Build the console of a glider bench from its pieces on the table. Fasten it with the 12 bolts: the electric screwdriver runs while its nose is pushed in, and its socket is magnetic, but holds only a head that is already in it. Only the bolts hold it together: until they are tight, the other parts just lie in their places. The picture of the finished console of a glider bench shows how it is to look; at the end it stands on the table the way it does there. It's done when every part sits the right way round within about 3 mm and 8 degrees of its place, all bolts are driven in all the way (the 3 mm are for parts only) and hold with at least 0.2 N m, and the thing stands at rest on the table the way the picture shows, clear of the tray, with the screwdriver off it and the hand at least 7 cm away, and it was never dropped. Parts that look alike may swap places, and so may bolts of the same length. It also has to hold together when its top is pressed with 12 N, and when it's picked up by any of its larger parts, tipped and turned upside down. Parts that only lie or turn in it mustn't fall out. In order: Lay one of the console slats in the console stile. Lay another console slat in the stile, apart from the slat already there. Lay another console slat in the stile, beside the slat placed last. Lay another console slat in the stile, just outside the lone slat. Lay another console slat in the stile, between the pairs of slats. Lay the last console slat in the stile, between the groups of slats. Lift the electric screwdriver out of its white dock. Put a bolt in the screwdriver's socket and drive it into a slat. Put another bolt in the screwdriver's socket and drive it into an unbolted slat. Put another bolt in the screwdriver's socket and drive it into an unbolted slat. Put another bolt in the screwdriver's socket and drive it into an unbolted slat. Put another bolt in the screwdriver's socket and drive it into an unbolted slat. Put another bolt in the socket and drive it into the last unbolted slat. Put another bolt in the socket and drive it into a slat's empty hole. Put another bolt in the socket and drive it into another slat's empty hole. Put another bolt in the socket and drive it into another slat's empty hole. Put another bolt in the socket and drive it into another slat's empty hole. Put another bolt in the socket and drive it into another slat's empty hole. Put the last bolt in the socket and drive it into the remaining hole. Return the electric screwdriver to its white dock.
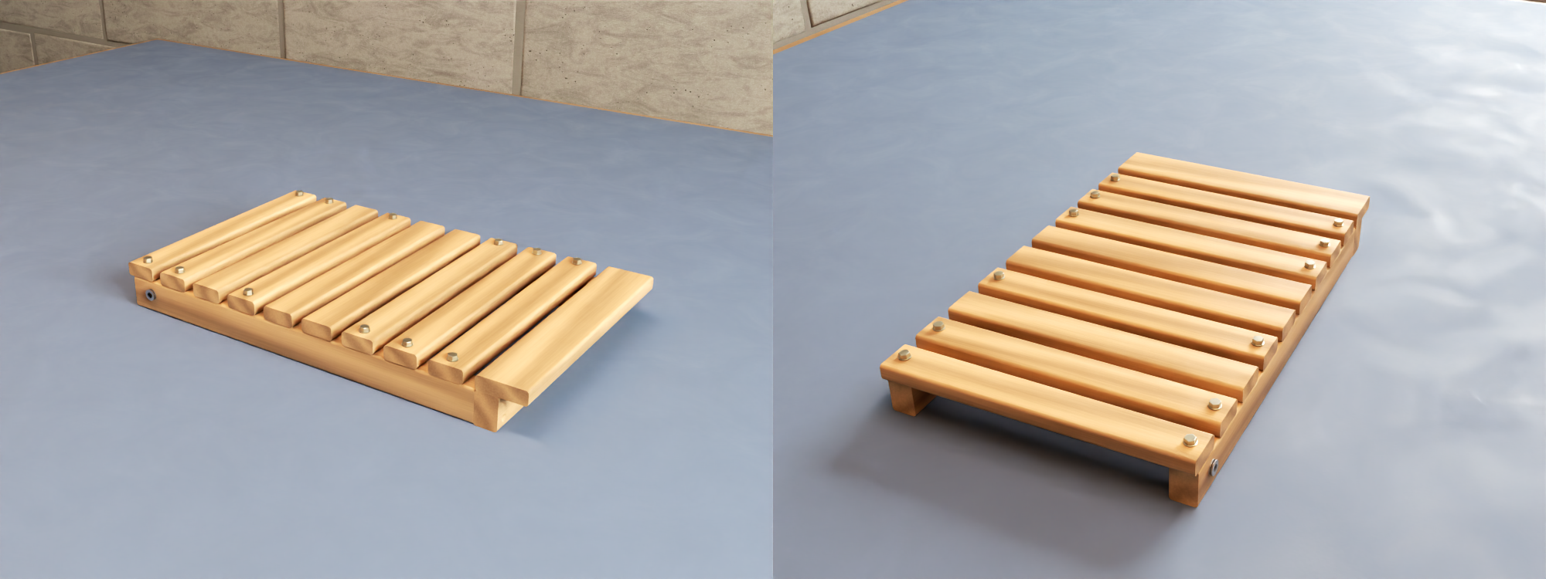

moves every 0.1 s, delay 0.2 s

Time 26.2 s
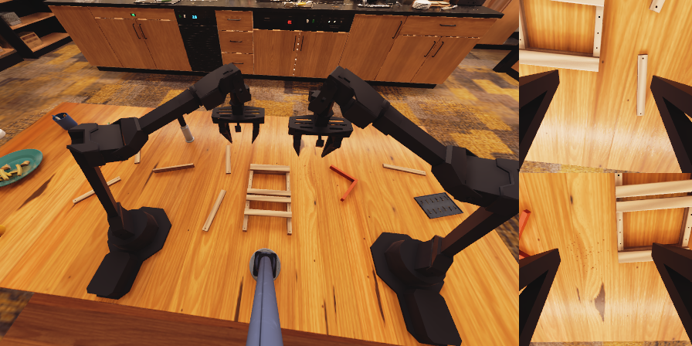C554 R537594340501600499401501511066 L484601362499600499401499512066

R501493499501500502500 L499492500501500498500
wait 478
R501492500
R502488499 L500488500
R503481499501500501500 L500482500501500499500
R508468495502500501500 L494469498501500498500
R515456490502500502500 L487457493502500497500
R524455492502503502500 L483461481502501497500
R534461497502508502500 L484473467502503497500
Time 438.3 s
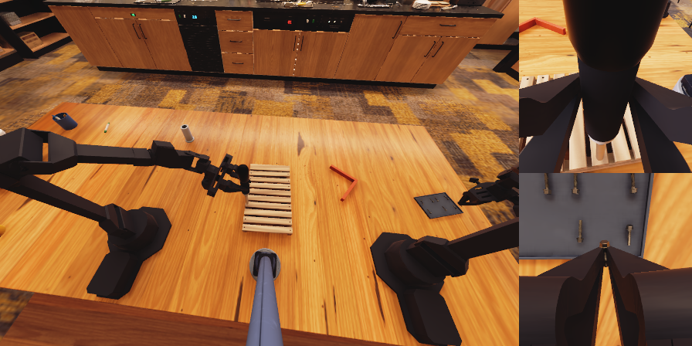C554 R693652327497600501598502517002 L491619329590534473469507405029

L500500499500500500500
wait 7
L501498499
L502491500501500499500
L503485501502500497500
L503481501
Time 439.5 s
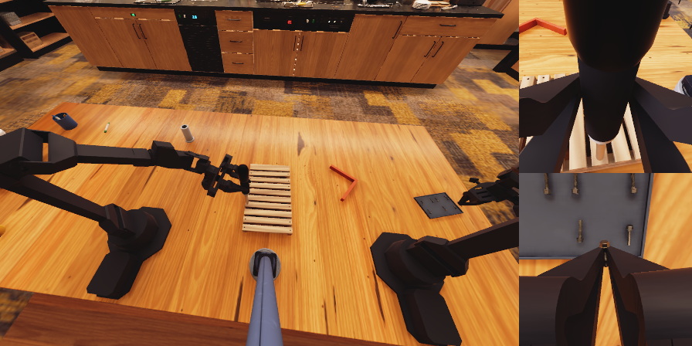C554 R693652327498600501598502517002 L491620329590534473469507405029

L503480501502500496500
L503482499
L502485498502500496500
L502489498501500497500
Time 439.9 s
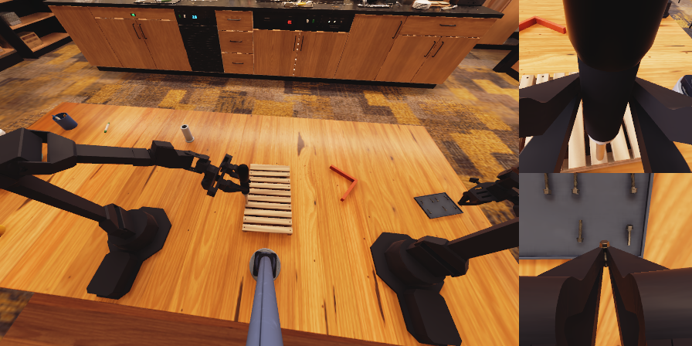C554 R693652327498600501598502517002 L491619329590535473469506405029

L501493500500500497500
L501495501
L500496501
L500496501499499498500
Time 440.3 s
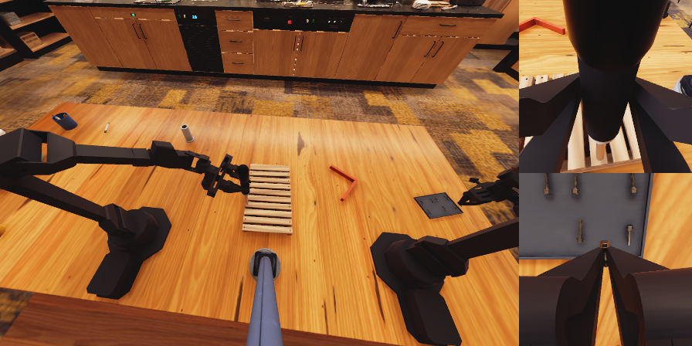C554 R693652327498600501598502517002 L491619329590535473469507405029

L500496501499499499500
L500498500
L500500500500500500500
L500501499
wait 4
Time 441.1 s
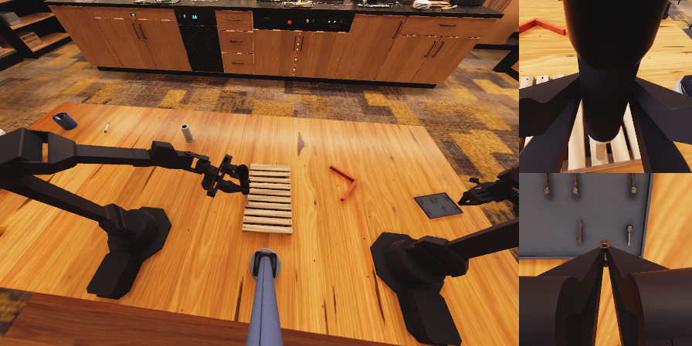C554 R693652327498600502598502517002 L491619329590534473469507405029

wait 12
R504485502
R505475503502500497500
R505462503
R505451504503500496500
R500446509503498497500
R494446518504495497500
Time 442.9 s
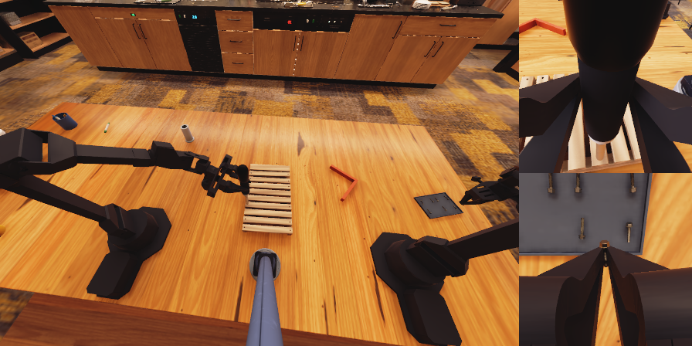C554 R693648327497600501598503518002 L491620329590534473469507405029

R485456534505491498500
R476471549506487499500
R468483559506484500500
R462489562507483500500
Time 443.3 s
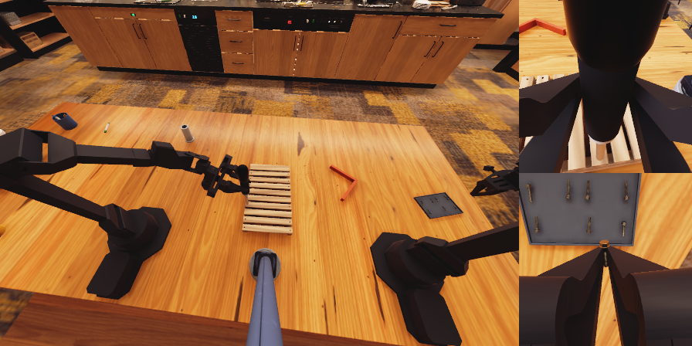C554 R691636331497600503598502521002 L491620329590534473469507405029

R457494560506483501500
R454495557506483501500
R451495554507483501500
R448496551507483501500
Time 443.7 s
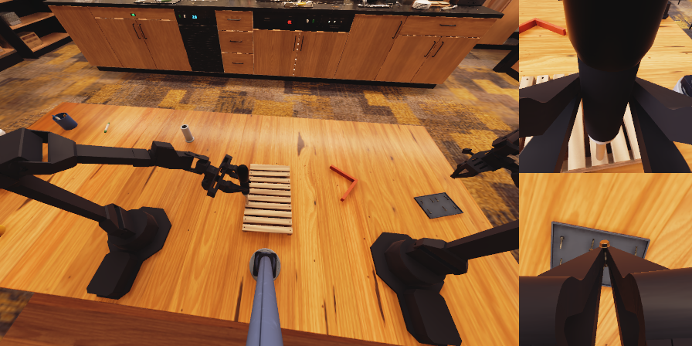C554 R680633348495600507592502539002 L491620329590534473469507405029

R446496548507484501500
R444496545506484501500
R442495542506484502500
R440495538506484502500
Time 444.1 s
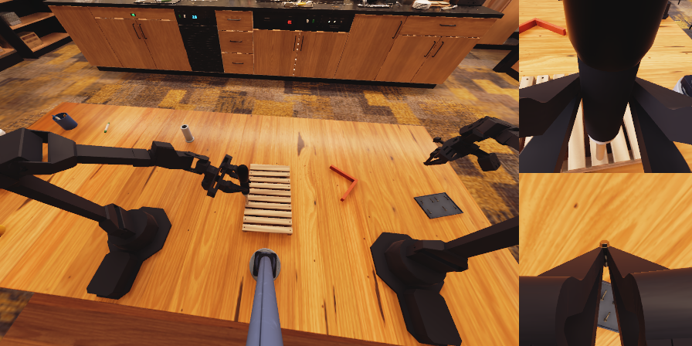C554 R663633364491599511583501556002 L491620329590534473469507405029

R438496533506484503500 L500502500500500501500
R436497529506485503500 L499505499501500502500
R433498526505485503500 L499507499
R431498524505485503500 L498509500501499503500
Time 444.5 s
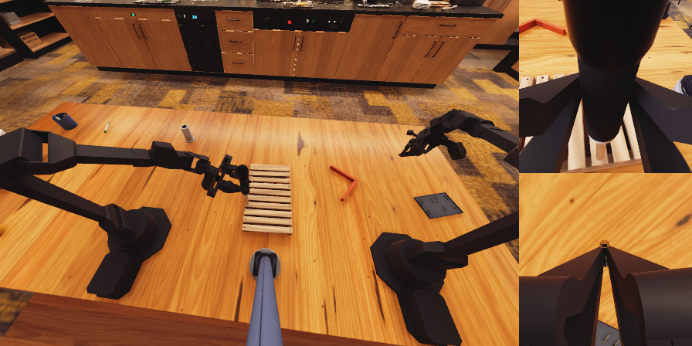C554 R644633375486598513572501570002 L491620329590534473469507405029

R429498521505485504500 L498509500
R428497518505485504500
R427497514505486504500 L497508501
R427498510505486504500
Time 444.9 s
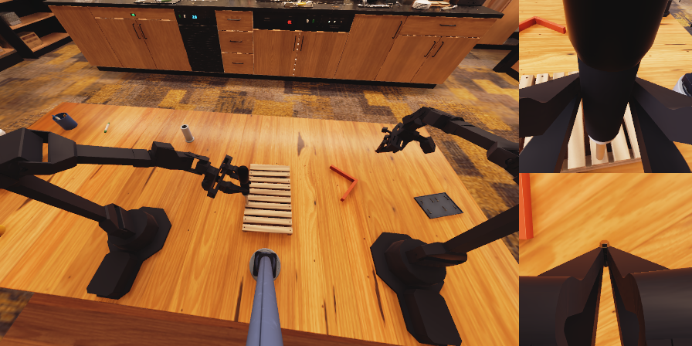C554 R623635381480597513559501581002 L491620329590535474469508405029

R426498506504486504500 L497508501
R426497503504486504500
R427497499504486505500
R427497495504486505500 L497508501
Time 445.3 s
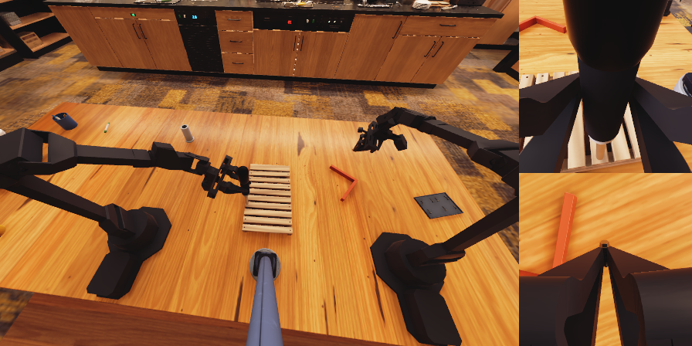C554 R600636383475596512545501589002 L491620329590535474470508405029

R428497491503486505500
R428496487503486505500
R428496483503486505500 L497508501
R430496479502487505500
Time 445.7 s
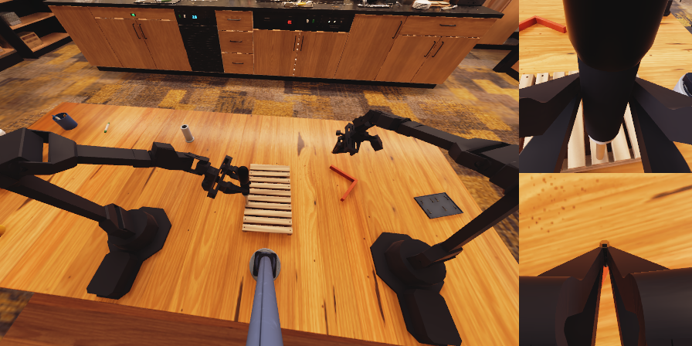C554 R577637381469595509530501595002 L491621329590535474470508405029

R432496476502487505500
R433497473502487506500 L497508500
R435497470502487506500
R437497467502487506500 L497509501
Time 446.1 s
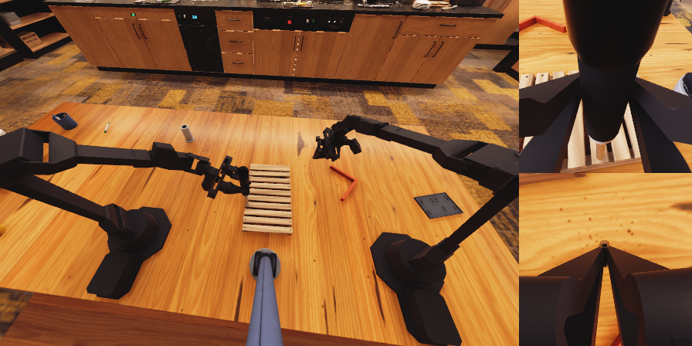C554 R556638374464593504515502599002 L491621329590535474470508405029

R440497464501487506500
R442498462501487505500
R443498459501488505500
R444497456501488505500
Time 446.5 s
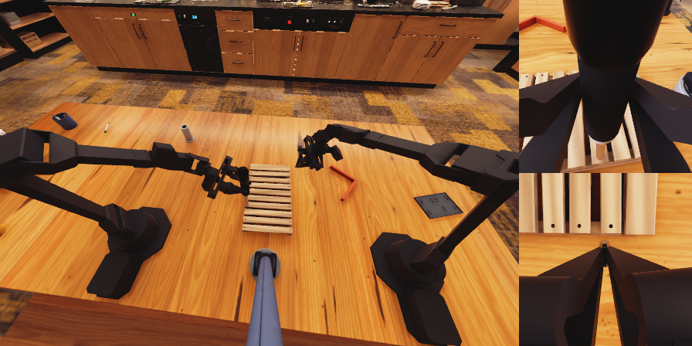C554 R537640363460592498501502600002 L491621329590535474470508405029

R445497453501488506500 L497508501
R448497451500488506500
R453498452500488506500
R459500454500489505500
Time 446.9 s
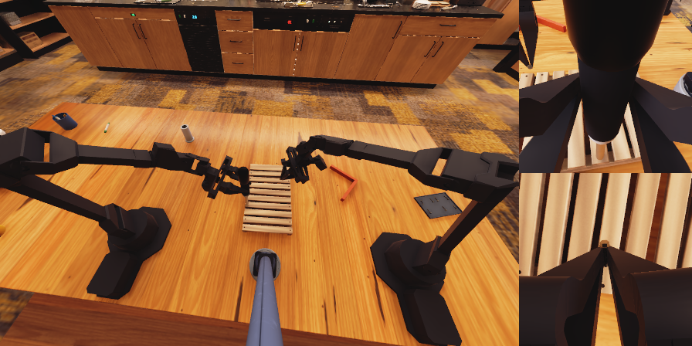C554 R520642348457590492487503599002 L491621329590535474470508405029

R470507463500492504500 L497508501
R484515475500496502500
R494518486 L497508501500500502500
R501518493
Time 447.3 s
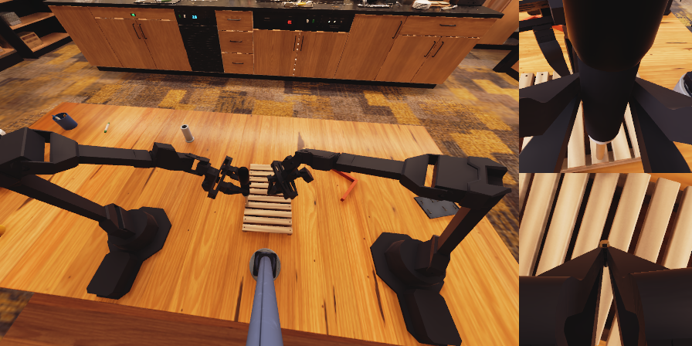C554 R507644333456588485474503597002 L491621329590535474470508405029

R500512496 L497508501
R499507497
R498504497
R498502498
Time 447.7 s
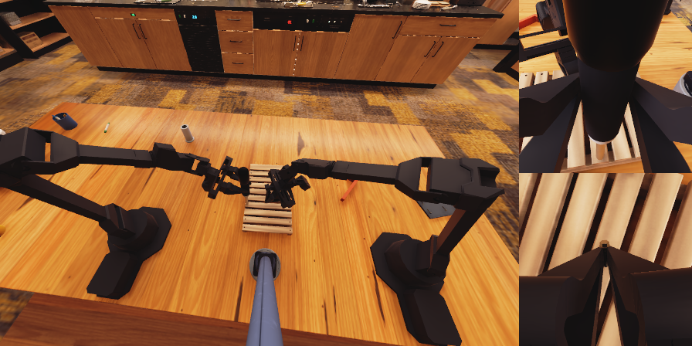C554 R507650329456588484473503596002 L491622329590535474470508405029

hold
R498499498
hold
R498499498 L497508501
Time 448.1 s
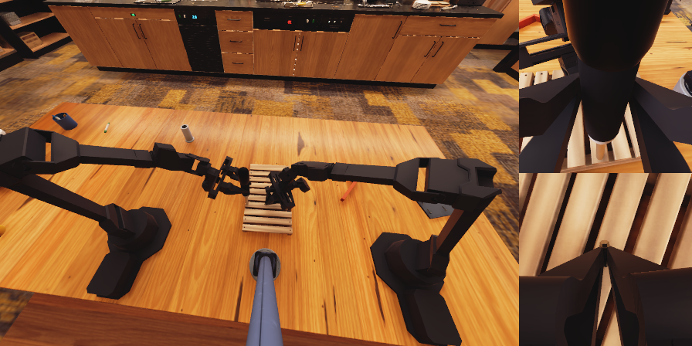C554 R507652328456588485473503596002 L492622329590535474470508405029

hold
R498499499
hold
R498498499
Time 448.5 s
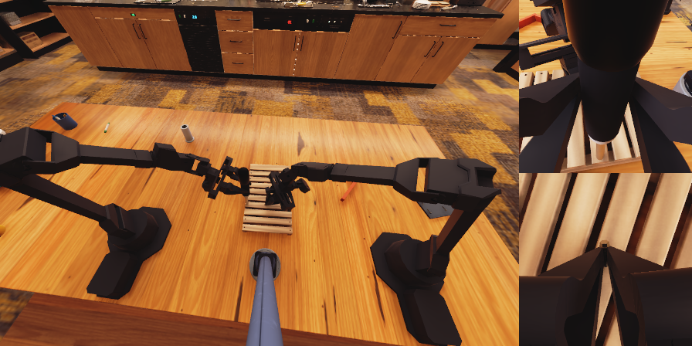C554 R507653328456588484473504596002 L492622329590535474470508405029

R498498499
hold
R498498499
R500499499
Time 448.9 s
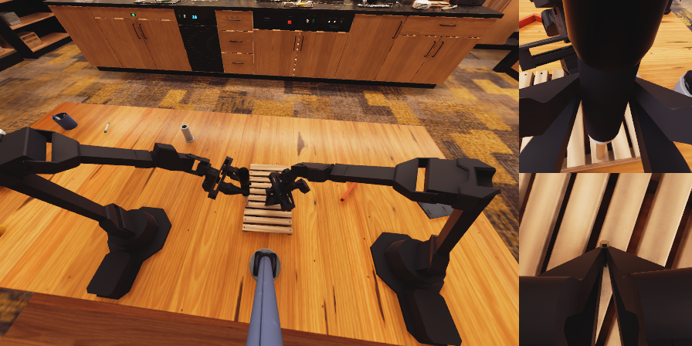C554 R507653328456588484473504596002 L492622329590535474470508405029

R501501499500500500500
R503502498
R503502498501499499500
hold
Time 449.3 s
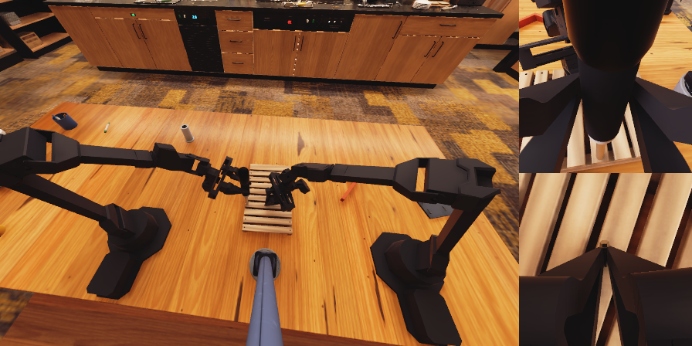C554 R507653328455588484474504596002 L492622329590535474470507405029

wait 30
L498495502501500500500
L501476503502500497500
L503464504502500496500
L503459504
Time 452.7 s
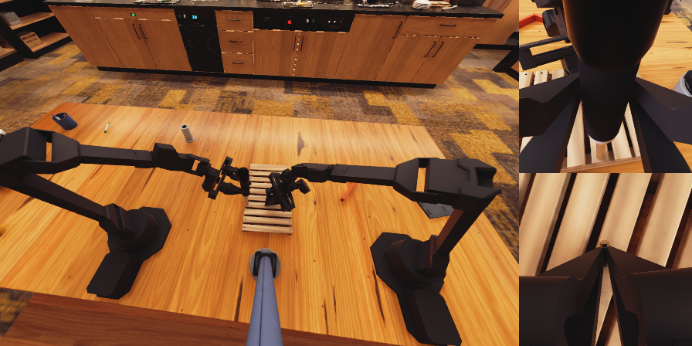C554 R507653328455588485474503596002 L491622329590535474470508405029

L504452504
L503453503
L503457502
L505458501
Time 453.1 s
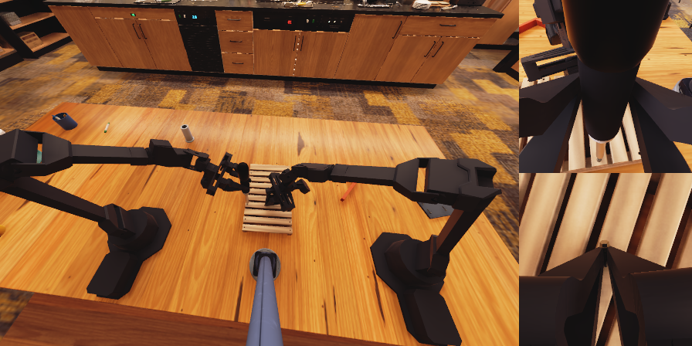C554 R507653328455588485474503596002 L492616329590535473470506405029

R501489499501499500500 L509461501503501496500
R497469501502500503500 L515466502502502497500
R503458498499498506500 L518469502
R512451495494497509500 L520471503501502497500
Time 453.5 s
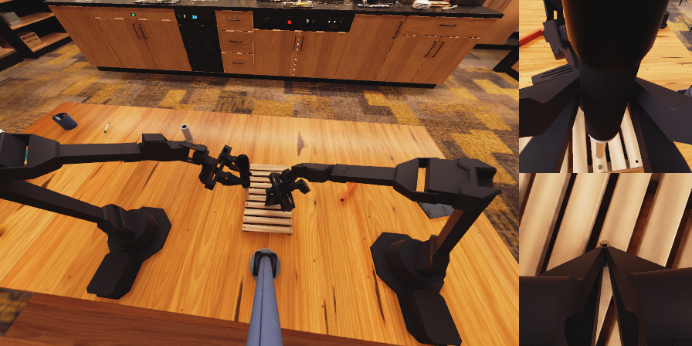C554 R507653328455588485473503596002 L492609329590535474470506405029

R525453489488494515500 L520474503501503498500
R538461482482493519500 L520473503
R541465480479494526500 L520473503
R537464482479498532500 L521473502502502497500
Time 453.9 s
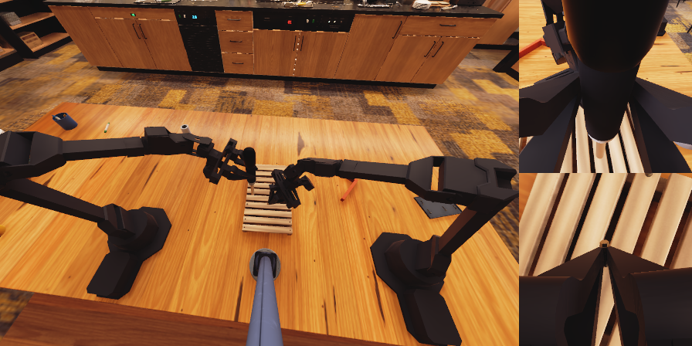C554 R511645325452585477469508595002 L497603330589535472468506405029

R531464489482503536500 L522473503501502497500
R526465498486509539500 L523473503501502497500
R523467509491515539500 L523474503501502497500
R524468519496520537500 L523474502502502497500
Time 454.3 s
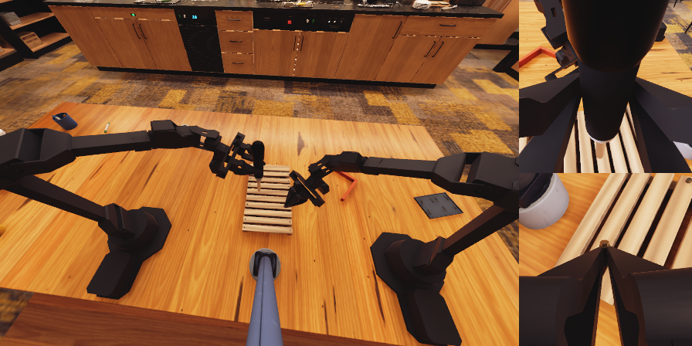C554 R524638320433561457458517589002 L503598331589536471466506406029

R525468526500524533500 L523474501
R526468529503526529500 L523474501502502497500
R519467527505521522500 L523473501
R510465522504514515500 L523473501
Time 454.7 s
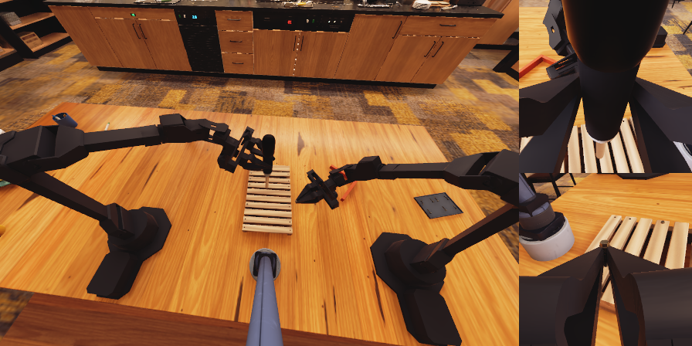C554 R532631324409527468469508595002 L510594332588536469465506407029

R501465516 L522473500501501497500
R498469511 L523473500
R497473508503501503500 L523473500501501497500
R498478507 L523474500
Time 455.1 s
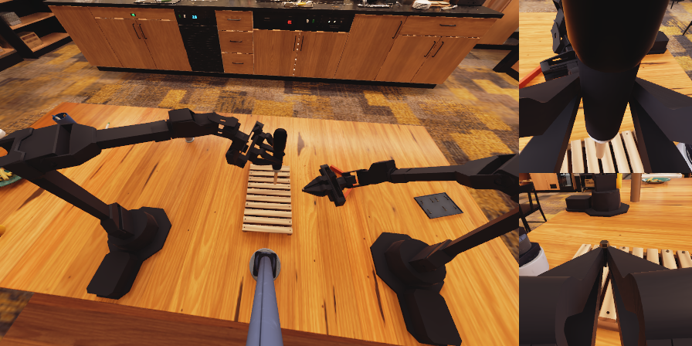C554 R536624331402511486486502599002 L517590333588537469464507407029

R499482505 L523474499
R499485505 L523475498502501497500
R499486504 L523474497
L522474497
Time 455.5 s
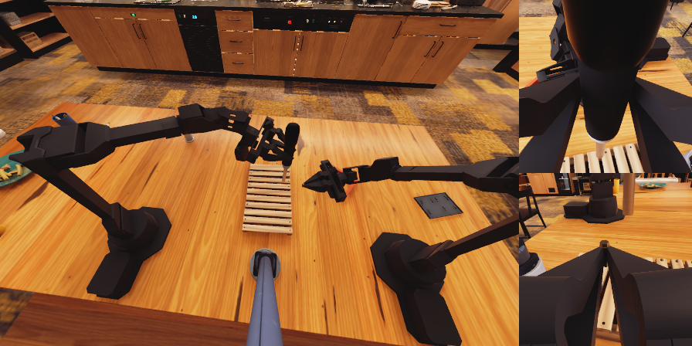C554 R536620332401510486487502599002 L523587333587537468464506407029

R499489503 L522474496
R499491502502500502500 L522475496
R499492502 L521477496501500496500
L518480496501500495500
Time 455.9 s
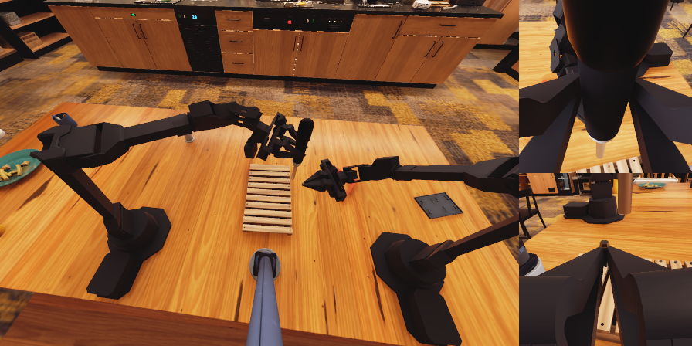C554 R535619333401510486487502599002 L531584333587538468463507407029

L514482496
L510484498
L506485499
hold
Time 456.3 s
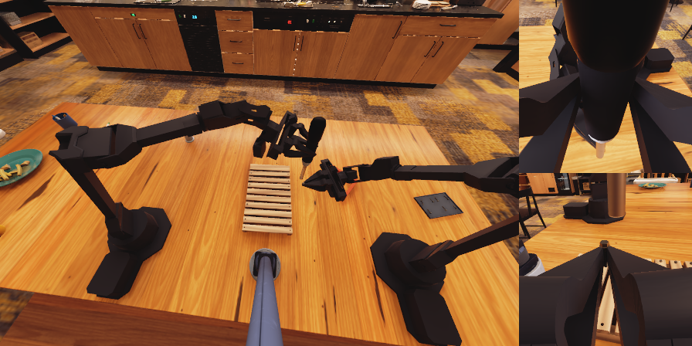C554 R535619333401510486487502599002 L536583332587537468463507407029

L500481500
L498477499
L497476498501499495500
R499493502
L497475498
hold
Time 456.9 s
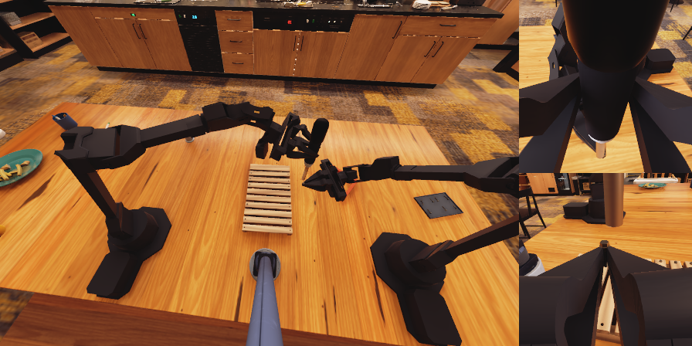C554 R535619333401510486487502599002 L538583332587537468463507407029

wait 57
R499489503
R499485505502500502500
R499482506
R499481507
R499481506504500503500
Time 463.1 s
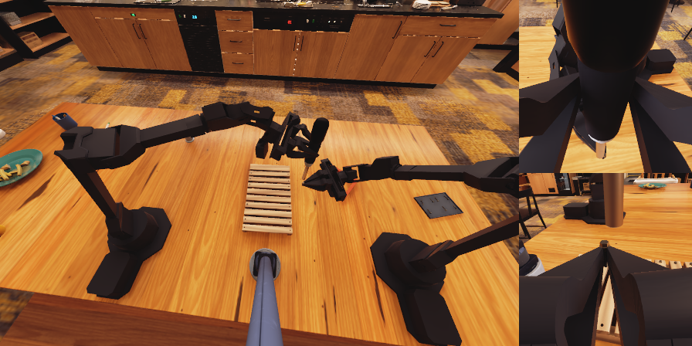C554 R535619333401510486486503599002 L538583332587537468463507407029

R499483506
R498480504504500504500 L497480498501500496500
R498476503504500505500 L497484498501500497500
R498473502504500506500 L497488498502501498500
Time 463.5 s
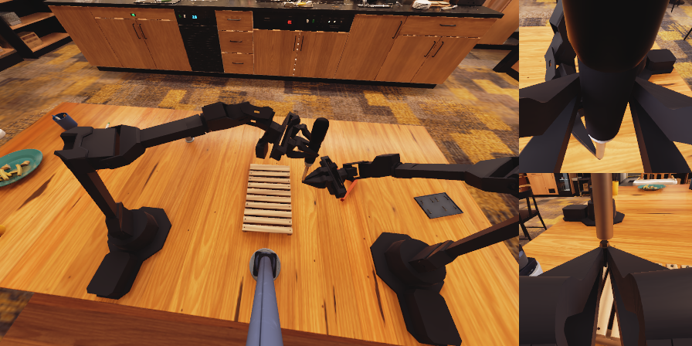C554 R535617334401509486486502599002 L538583332587537468463507407029

R498469503504500508500 L496492498502501499500
R497467503 L496493498
R497467503
R497468502 L497493498
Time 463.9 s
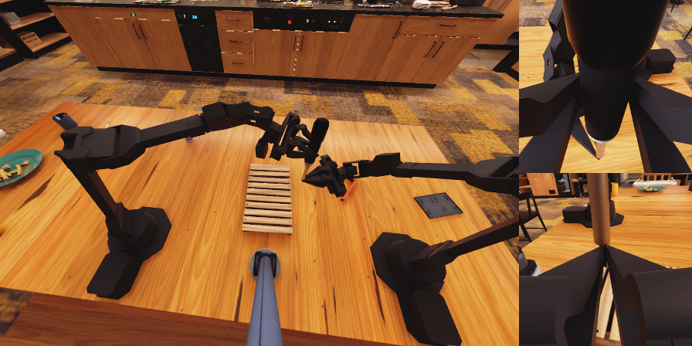C554 R535616335401509486486502599002 L538583332587537468463507407029

hold
R498477501505501505500 L498491498501500499500
R499486500503501503500 L498487498501500498500
R499489500503501502500 L499486498
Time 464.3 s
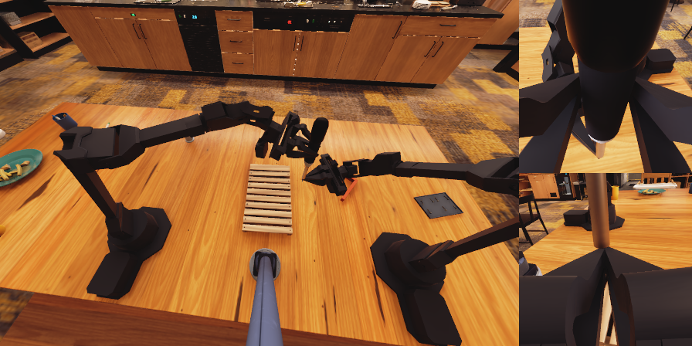C554 R535614335401507486486503599000 L538583332587537468463508407029

L499486498501500497500
hold
hold
hold
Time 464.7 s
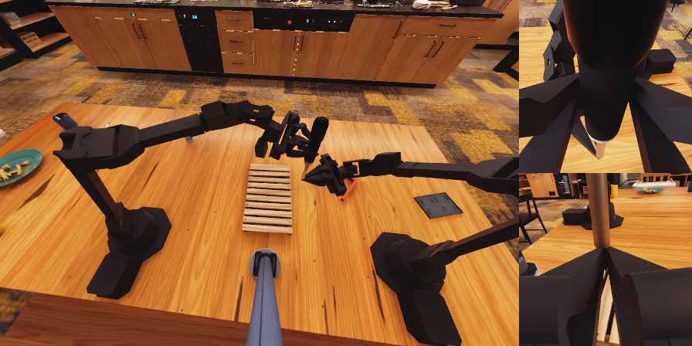C554 R535615335401508486487503599001 L537583332587537469463507407029

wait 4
R499486499
R500482498503500504500 L498489497
R501478497503500505500 L498492497501501498500
R501474497504500506500 L498494497501501499500
R501471498504500507500 L498496497501501500500
R499469500505500507500 L498497498
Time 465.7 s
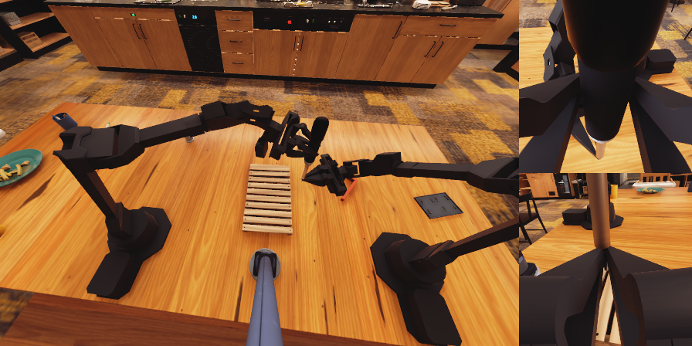C554 R535615335401508486487503599002 L538582332587537468463508407029

R497468501505500508500
R496467502
R497470502506500507500 L499495498
R498480501504500504500 L499491498501500498500
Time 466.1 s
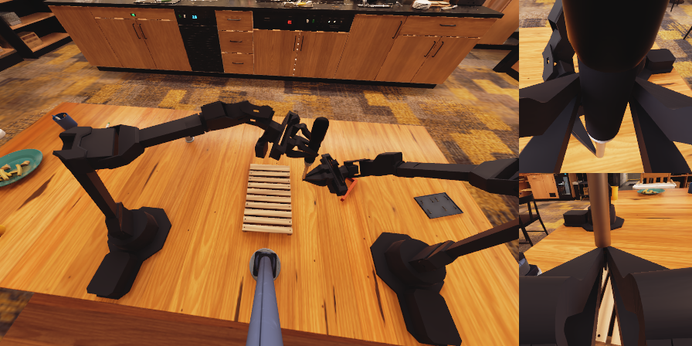C554 R535614334401507486486503599002 L537582332587537468463508407029

R500488500503501502500 L499488498501500497500
R500489500 L499488498
L499488498
hold
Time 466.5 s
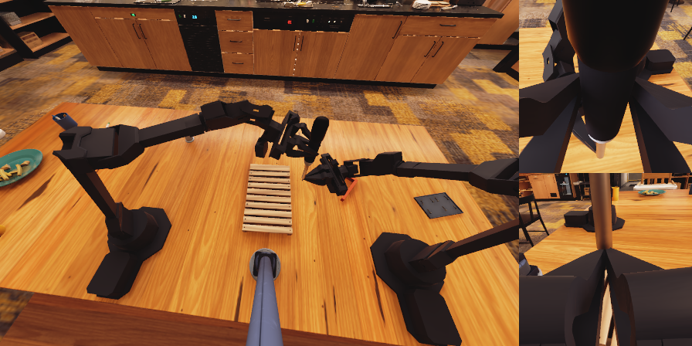C554 R535614334401507486486503599000 L537582332587537468463507407029

hold
hold
hold
hold
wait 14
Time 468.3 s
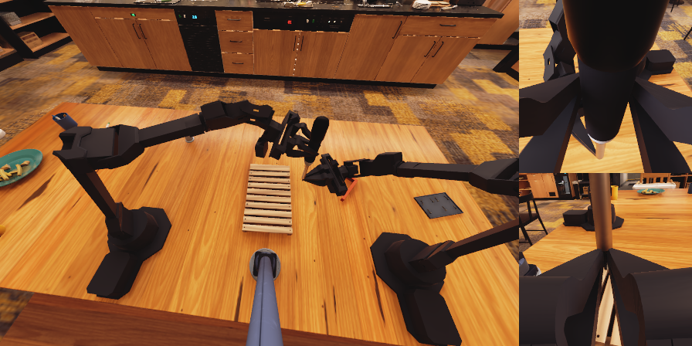C554 R535614334401508486486503599002 L538582332587537468463508407029

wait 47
R499487500502500503514
R499487500502500503512
hold
hold
hold
